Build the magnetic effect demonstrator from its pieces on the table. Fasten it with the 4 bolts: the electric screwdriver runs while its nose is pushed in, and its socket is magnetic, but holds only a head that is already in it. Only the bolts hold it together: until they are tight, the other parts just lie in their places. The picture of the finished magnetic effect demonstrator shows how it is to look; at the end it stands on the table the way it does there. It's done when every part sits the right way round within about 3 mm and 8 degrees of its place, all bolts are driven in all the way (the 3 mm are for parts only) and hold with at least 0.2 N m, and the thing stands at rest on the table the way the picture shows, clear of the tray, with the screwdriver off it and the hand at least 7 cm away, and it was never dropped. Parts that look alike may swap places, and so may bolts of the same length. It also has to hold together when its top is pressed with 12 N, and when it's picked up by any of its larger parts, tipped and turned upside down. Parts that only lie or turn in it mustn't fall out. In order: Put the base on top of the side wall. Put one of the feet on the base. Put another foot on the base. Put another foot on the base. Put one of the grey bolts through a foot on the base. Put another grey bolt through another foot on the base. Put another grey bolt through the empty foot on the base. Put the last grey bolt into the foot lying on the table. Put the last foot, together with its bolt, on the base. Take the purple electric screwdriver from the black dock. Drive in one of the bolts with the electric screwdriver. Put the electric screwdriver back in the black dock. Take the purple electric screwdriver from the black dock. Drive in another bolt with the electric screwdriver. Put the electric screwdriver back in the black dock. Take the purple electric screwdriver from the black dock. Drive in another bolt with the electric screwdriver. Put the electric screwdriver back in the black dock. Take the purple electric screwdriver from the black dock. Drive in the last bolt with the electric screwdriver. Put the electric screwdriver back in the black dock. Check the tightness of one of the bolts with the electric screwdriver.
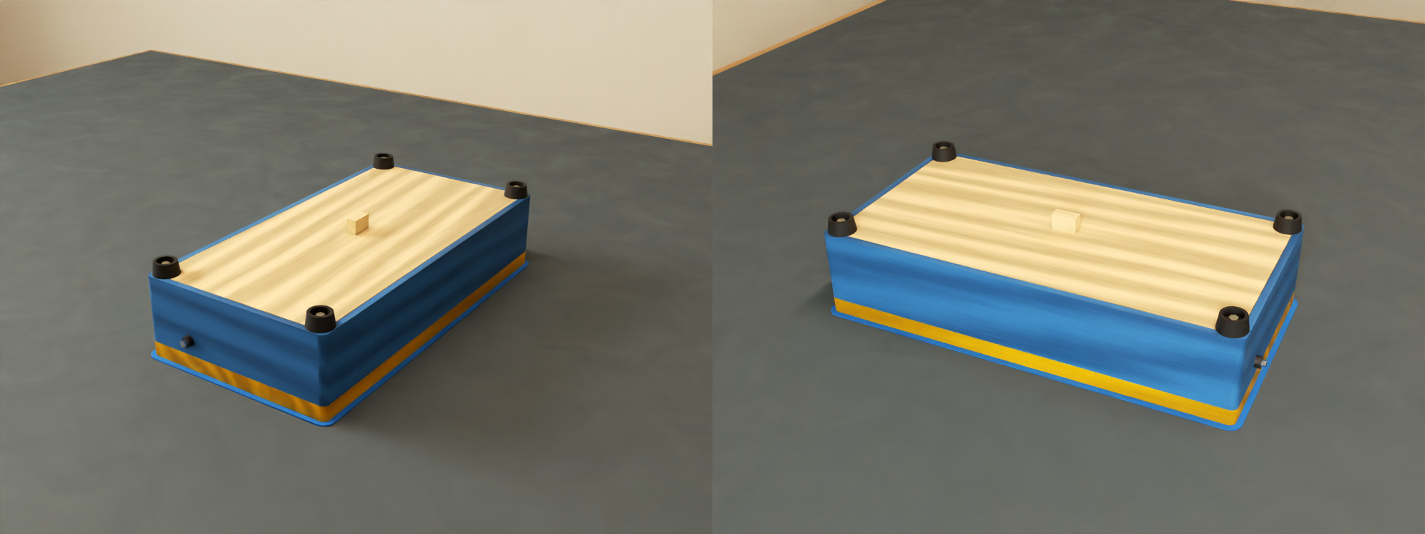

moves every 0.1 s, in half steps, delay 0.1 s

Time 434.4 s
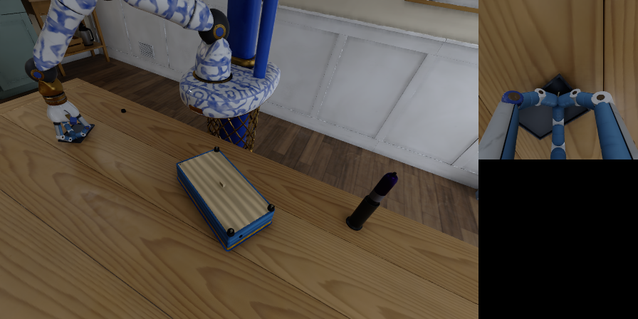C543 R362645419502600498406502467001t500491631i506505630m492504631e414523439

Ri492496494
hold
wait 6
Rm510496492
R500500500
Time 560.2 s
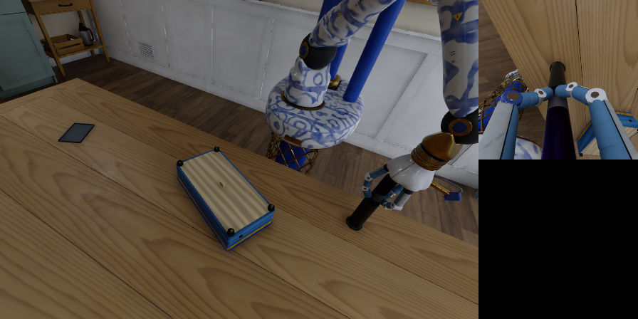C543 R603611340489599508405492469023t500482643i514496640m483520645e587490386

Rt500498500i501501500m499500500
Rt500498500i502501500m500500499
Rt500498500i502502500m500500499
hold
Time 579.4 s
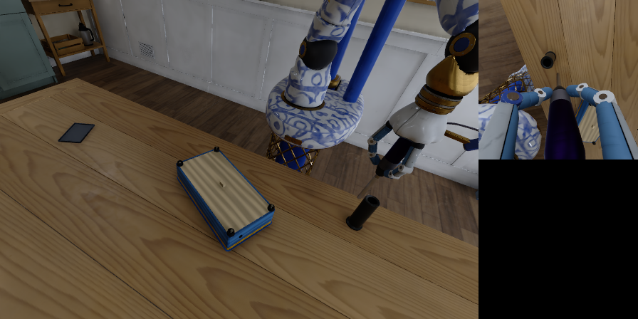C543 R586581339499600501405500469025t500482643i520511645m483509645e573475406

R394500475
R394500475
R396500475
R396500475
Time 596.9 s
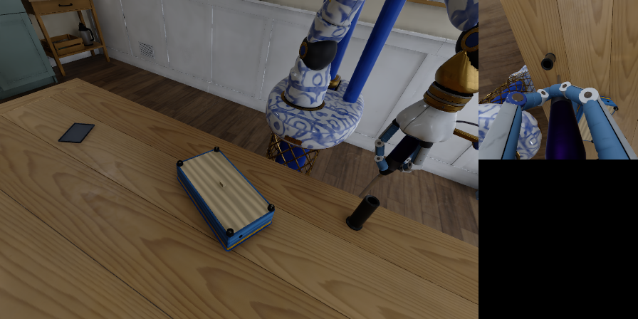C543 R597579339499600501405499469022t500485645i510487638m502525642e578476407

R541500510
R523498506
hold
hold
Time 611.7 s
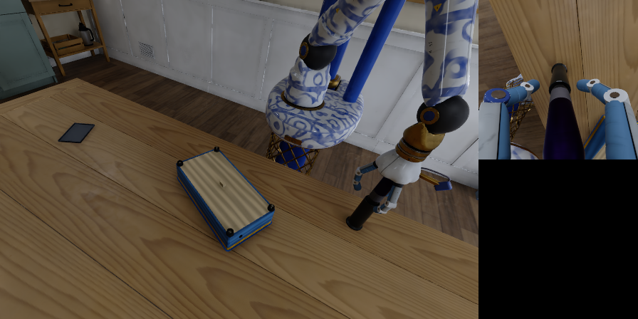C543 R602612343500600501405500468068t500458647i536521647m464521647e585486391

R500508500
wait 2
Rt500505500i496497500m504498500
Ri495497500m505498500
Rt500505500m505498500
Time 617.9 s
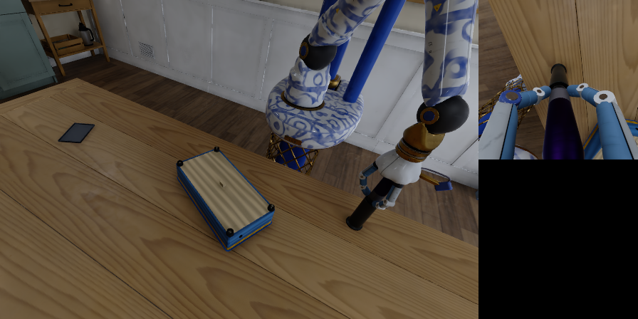C543 R602612343500600500405500469025t500479644i520512645m485509643e585486391

R499478506t500517492
R499454506m519490488
R502434504i474483483
R502418502
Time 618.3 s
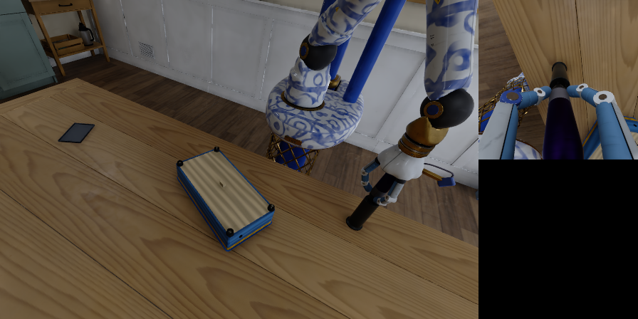C543 R602605343499600501405500468025t500480644i519512645m485508643e583482396

R502410500
R500416498
R498430498m520491488
R494448497
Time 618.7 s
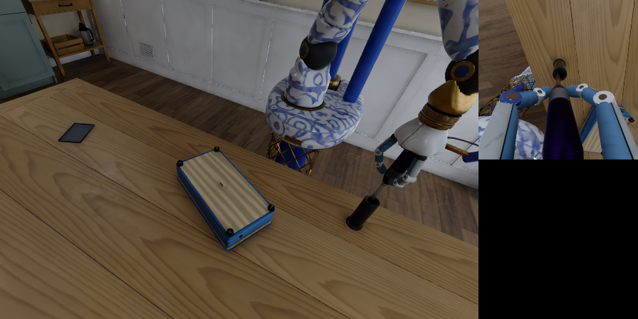C543 R602588343499600500405500468025t500479644i519512645m485508643e580476406

R484466498
R464484498
R442494496
R418500496
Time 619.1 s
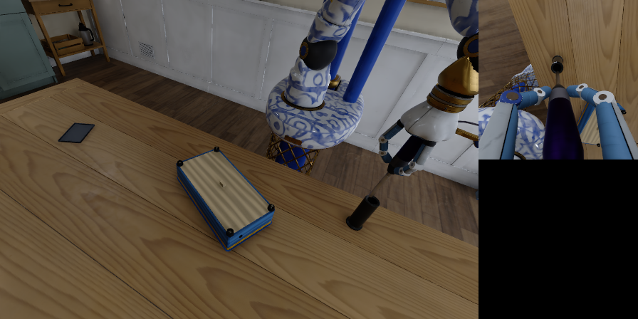C543 R597582343500600501405500468025t500479645i519512645m485508643e577475409

R402502496
R398502497
R398502497
R400500498
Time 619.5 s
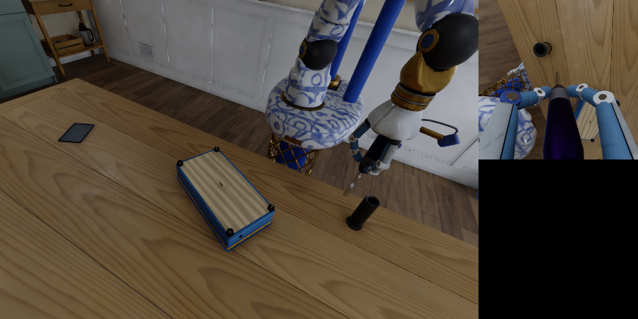C543 R576582342500600501405500468025t500480644i519512645m485508643e571474409

R402498498i475482483
R400500498
R400502498
R404504496
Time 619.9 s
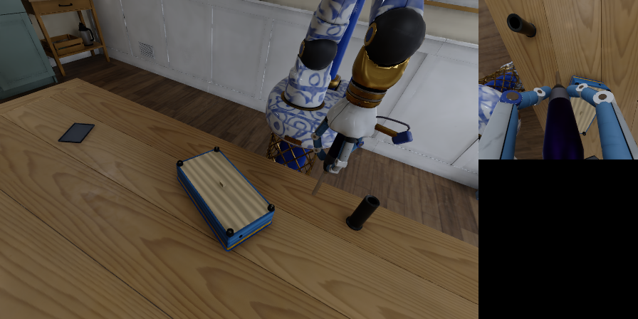C543 R555583342500600501405500469025t500479645i520511645m485508643e566475408

R414506495
R430508497
R446510496
R464510496
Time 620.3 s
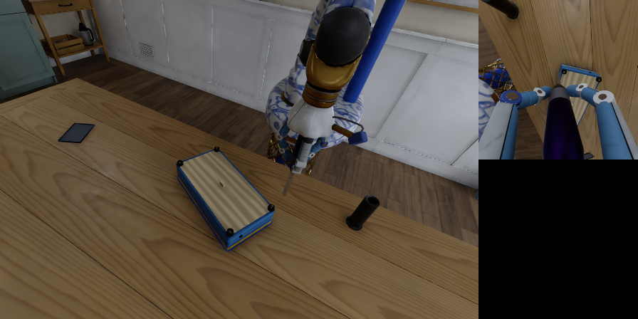C543 R538584341500600501405500468025t500479645i520511645m485509643e561477404

R478510498
R490504499
hold
R500498500
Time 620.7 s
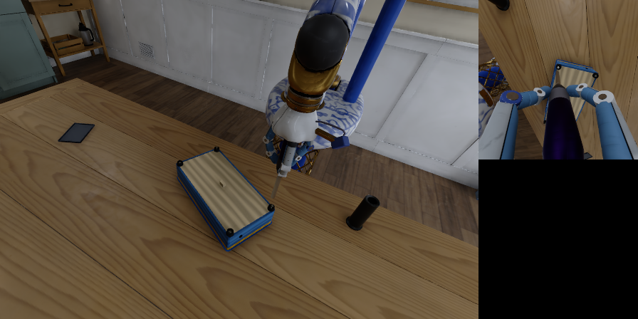C543 R534586341500600501405500469025t500479645i520511645m485509643e560478402

hold
hold
Ri474483482
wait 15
R506502501498500504500
R516512500497500510500
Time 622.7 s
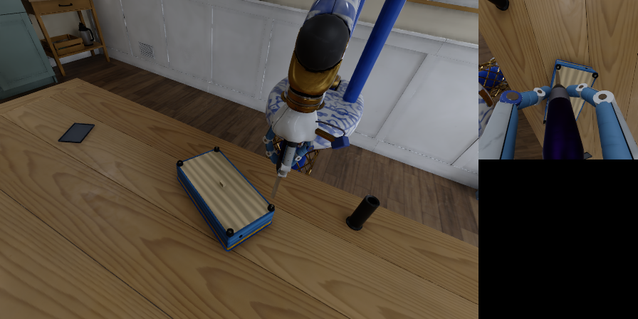C543 R534586341499600501405500469024t500479645i520511645m485509643e560477402

R524520498496500516500
R528524499496500518500
R524522500496500516500
R514516501497500510500
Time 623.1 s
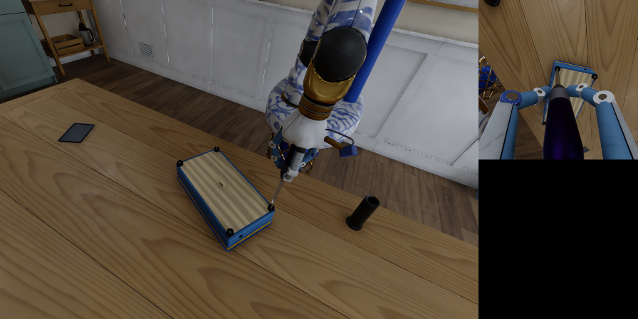C543 R538591340488599498406488469024t500479645i520511645m485509643e565478402

R504512500
R500508500
R498506500
R500504500
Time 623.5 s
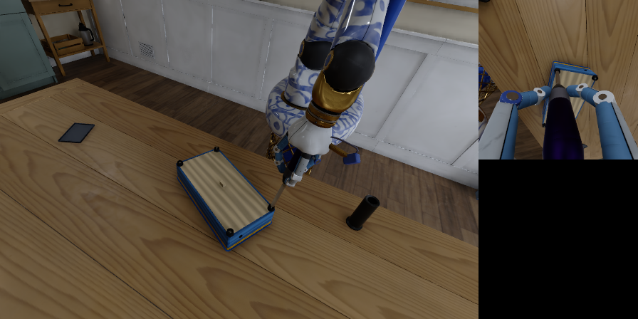C543 R539594340485599498406485469024t500479645i520511645m485509643e566478401

R498508500
R498510502m519492489
R498510502
hold
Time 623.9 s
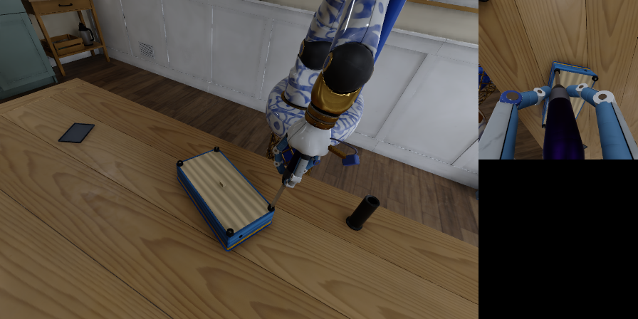C543 R539594340485599498406485469024t500479645i520511645m485509643e566478400

Rm519491489
hold
R496504502500500498500
R492502499503500494500
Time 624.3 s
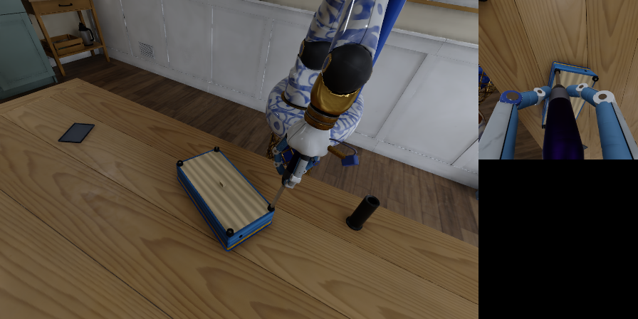C543 R539595340486599497406485469024t500479645i520511645m486509643e566478400

R488500499503500490500
R486500497503500490500
R486500497503500490500t501517491m518491489
R488500497503500490500t501517491
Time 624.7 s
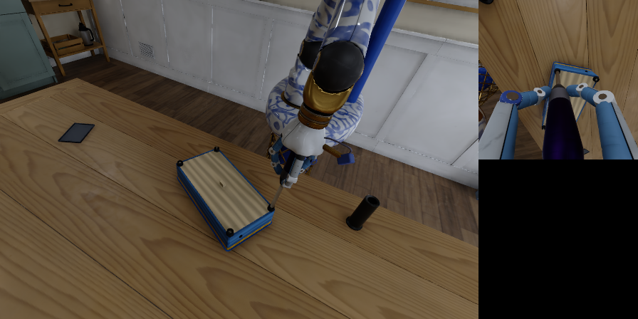C543 R537594340491600498405491469024t500479645i520511645m486509643e562479399

R486502499503500490500t501517491
R486502499503500490500t501517491
R490502499503500492500t501517491
Rt501517491
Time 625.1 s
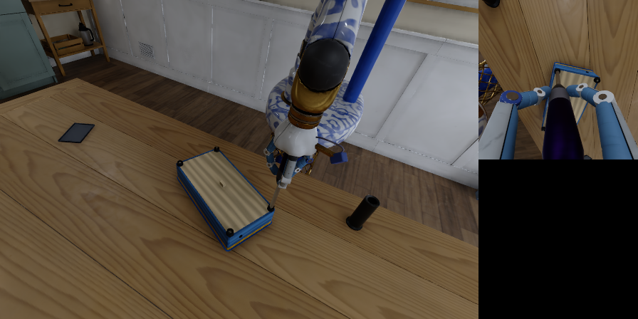C543 R534594339498600500405498468024t500479644i520511645m486509643e559480398

Rt501517491
Rt501517491
Rt501517491
Rt501517491
R500504500t501517491
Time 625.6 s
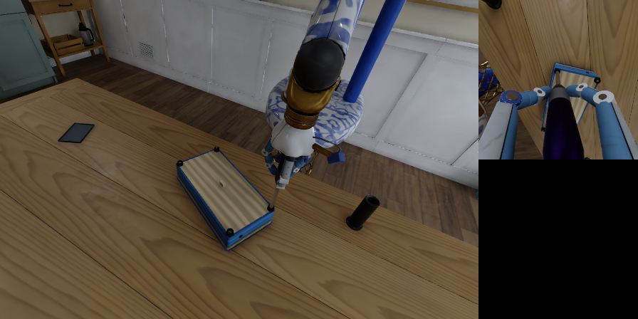C543 R534594339499600500405499468024t500479644i520511645m486509643e559480398

R500508500t501517491
R500512500t501517491
R500516502t501517491
R500516502t501517491
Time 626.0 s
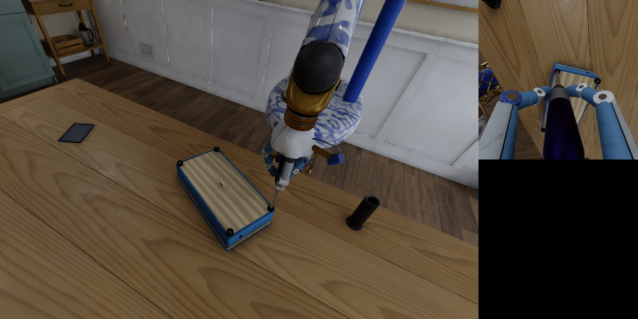C543 R534595339499600500405499468024t500480644i520511645m486509643e559481397

R500516502t501517491
R500520500t501517491
R500522502i474485484m519489487
Rm519489488
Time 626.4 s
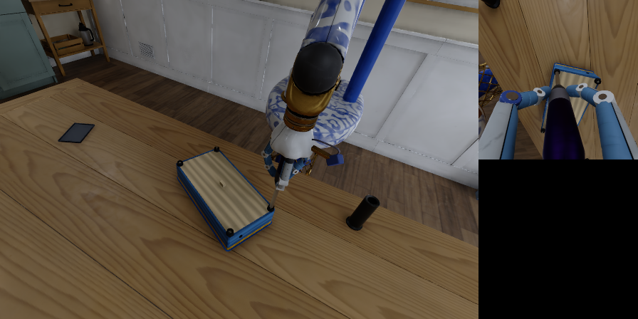C543 R534595339499600500405499468024t500479644i520511645m486508643e559481397

R500522502
hold
R500524500
hold
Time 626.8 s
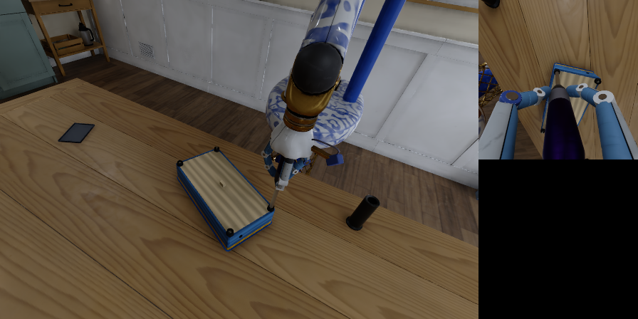C543 R534596339499600500405499468024t500479644i519511645m485508643e559481397

hold
hold
hold
hold
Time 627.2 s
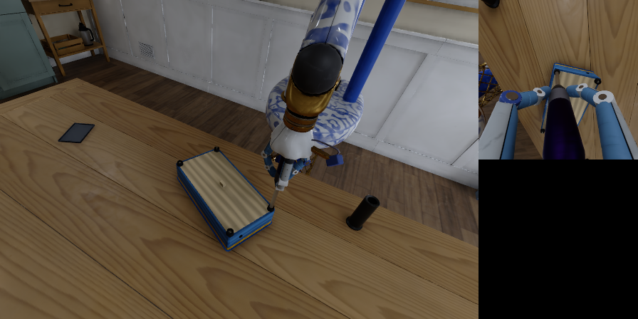C543 R534596339499600500405499468024t500479644i519511645m485508643e559481397

R502524502
hold
hold
hold
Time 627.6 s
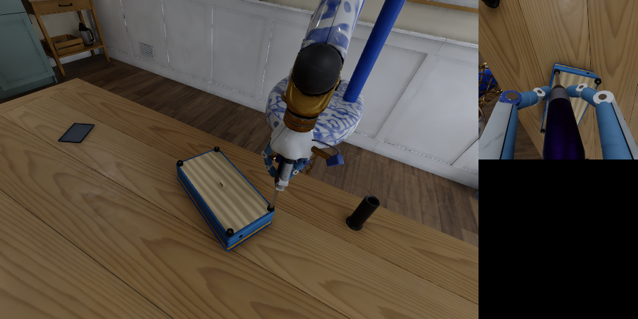C543 R534596339499600500405499468024t500479644i519511645m485508643e559481397

R500524502
hold
hold
hold
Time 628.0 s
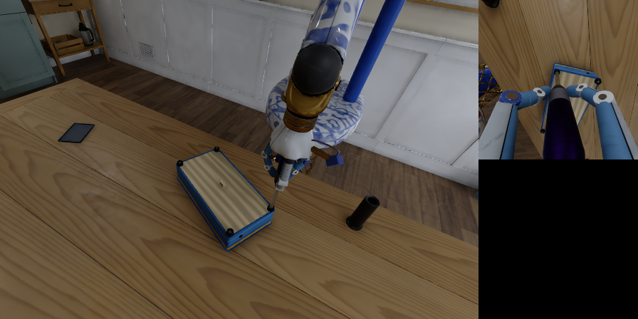C543 R534596339499600500405499468024t500479644i519511645m485508643e559481397

R500524500
hold
hold
R502524502
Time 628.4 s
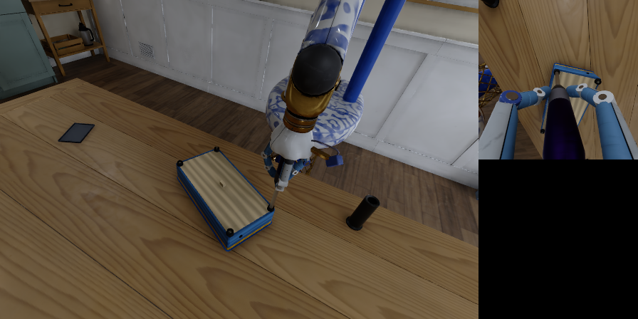C543 R534596339499600500405499468024t500479644i519511645m485508643e558481396

hold
R500524502
hold
hold
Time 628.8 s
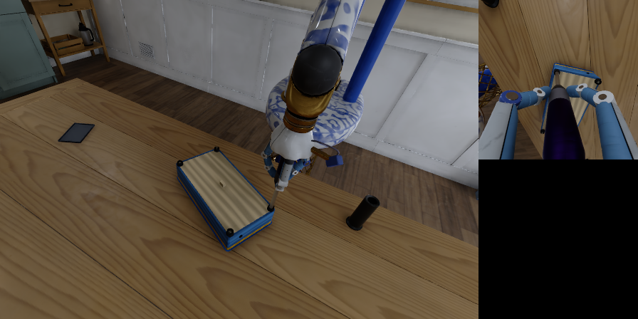C543 R534596339499600500405499468024t500479644i519511645m485508643e558481396

hold
hold
R502524502
hold
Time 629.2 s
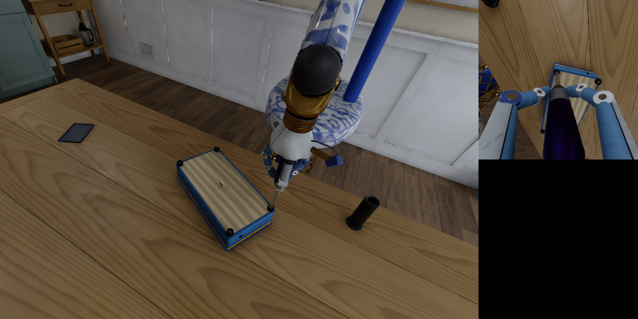C543 R534596339499600500405499468024t500479644i519511645m485508643e558481396

R500524502
hold
R500524500
hold
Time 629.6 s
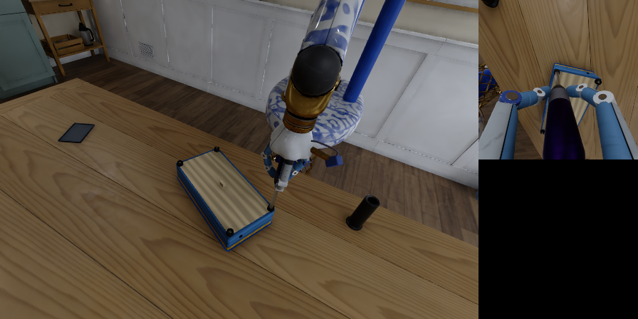C543 R534596339499600500405499468024t500479644i519511645m485508643e558481396

R502524502
hold
R500524502
hold
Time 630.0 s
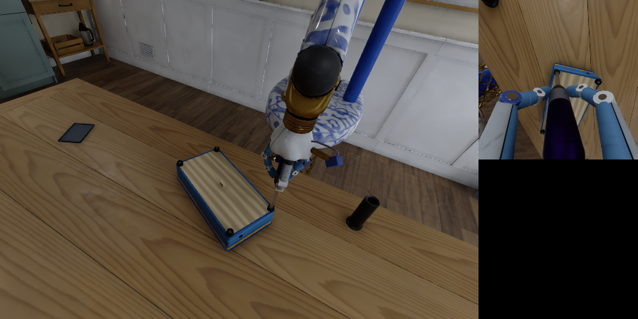C543 R534597339499600500405499468024t500479644i519512645m485508643e558481396

hold
R502524502
hold
hold
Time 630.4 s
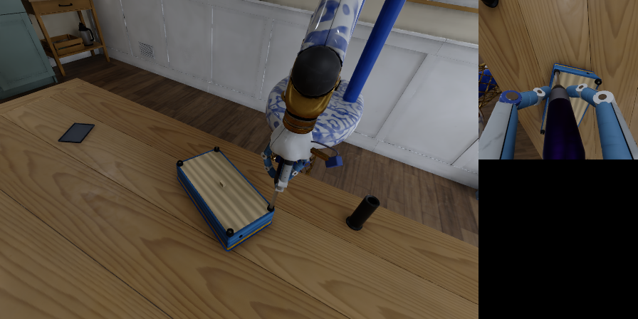C543 R534597339499600500405499468024t500479644i519512645m485508643e558481396

R500524502
hold
hold
hold
